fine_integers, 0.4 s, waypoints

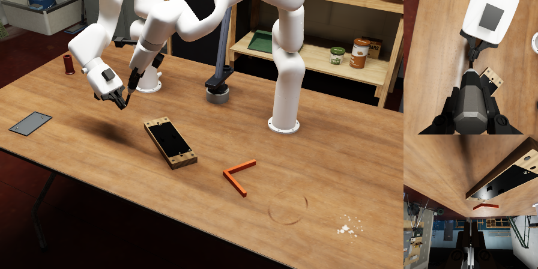R 445 -175 169, 13 74 -66, -98 17 1, 2. L 461 -71 320, -6 -47 -88, -98 -14 14, 30. Camera 1548 773 1049, -71 -39 -58, -48 88 0
44460,-17459,16930,-15384,18380,7072,171,46056,-7136,32033,20777,-17381,3669,2992

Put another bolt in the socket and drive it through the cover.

44461,-17422,16976,-15386,18365,7079,0,46024,-7315,31871,21732,-16049,3425,0
